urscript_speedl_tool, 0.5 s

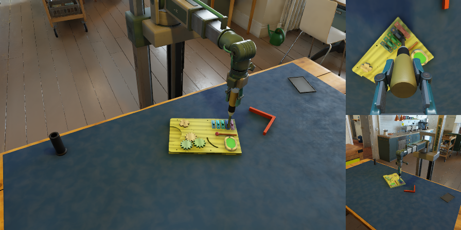R 249 683 838, 1 100 1, 72 0 -69, 34. Base. Camera 872, 0 67 74, 100 0 0

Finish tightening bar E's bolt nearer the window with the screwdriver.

speedl(in_tool([0.000, 0.000, 0.001, 0.00, 0.00, 0.00]), a=5)
rq_move(190)
set_base([0.000, 0.000, 0.000])
